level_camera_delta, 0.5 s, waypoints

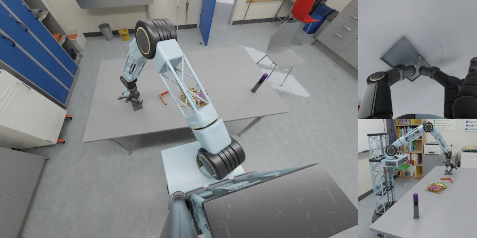R -390 857 645, -19 98 5, -93 -19 31, 5, tips 0 -15 157, 30 125 157, 0 13 160, -30 124 158. Base. Camera 883, 0 88 48, 100 0 0

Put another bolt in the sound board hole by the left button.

R498503500501490499501t500500500i500499501m500500500r500501499 B500500500
